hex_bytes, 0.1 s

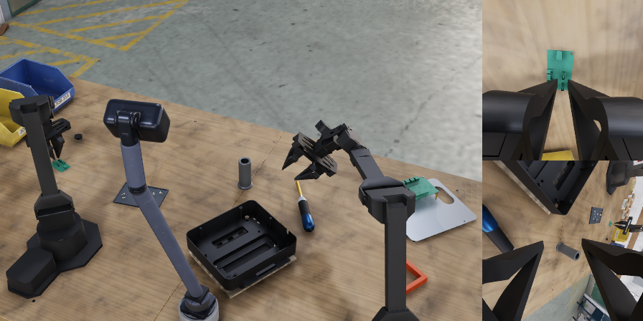R 122 1095 1304, -67 73 14, -72 -68 8, 48. L -634 1238 1569, 0 100 1, -63 1 -77, 13. Camera 1282, -1 63 78, 100 2 0

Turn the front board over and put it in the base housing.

80F8DF7A76AB804833472800800800800800800CF6
